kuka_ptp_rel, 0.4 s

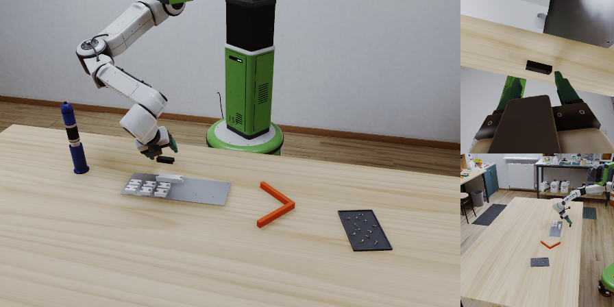R joints -9 72 -96 86 106 -101 38, 605 339 47, -51 -37 -78, 80 -55 -26, 70. Torso joints 393. Base. Camera 1153 1313 721, -55 -64 -53, -76 65 0

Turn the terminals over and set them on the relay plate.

PTP_REL {A1 -3.08, A2 1.04, A3 -1.62, A4 -6.78, A5 5.35, A6 -1.25, A7 16.51}
SET_torso({t1 -1.5})
